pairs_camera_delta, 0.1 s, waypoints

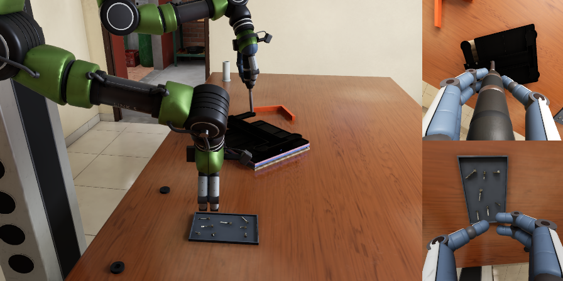R -4 138 749, 0 94 34, -4 33 -94, 10, tips 0 -14 129, 12 13 130, -12 13 131. L 121 -194 1107, 14 85 51, 30 46 -84, 20, tips 0 20 144, 12 -16 146, -12 -17 146. Base. Camera 511, -2 -91 -42

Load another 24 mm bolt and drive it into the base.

R: position x=-6 y=+9 z=+12 rotation rx=+0.3 ry=+23.6 rz=+10.1 grip=-1 thumb thumb_x=+0 thumb_y=+1 thumb_z=+0 index index_x=+0 index_y=-1 index_z=+0 middle middle_x=+0 middle_y=+0 middle_z=+0 | L: position x=-5 y=-2 z=-43 rotation rx=+12.0 ry=+30.4 rz=+1.6 grip=-15 thumb thumb_x=+0 thumb_y=-30 thumb_z=-15 index index_x=+0 index_y=+21 index_z=-9 middle middle_x=+0 middle_y=+26 middle_z=-13 | base forward=+0 left=-1 turn_left=+0.0
